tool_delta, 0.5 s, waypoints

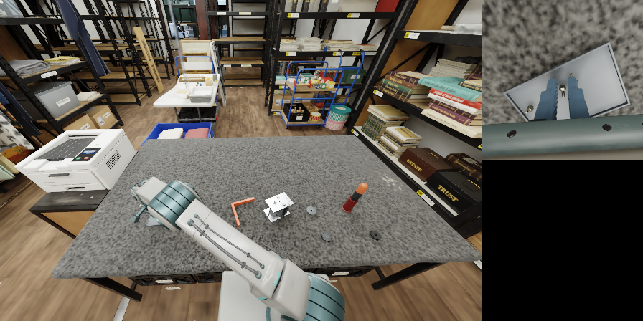R -399 742 413, -1 100 1, -97 -1 24, 12. Base. Camera 765, 0 66 75, 100 0 0

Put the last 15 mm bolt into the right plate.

R501498503501500500499 B500500500
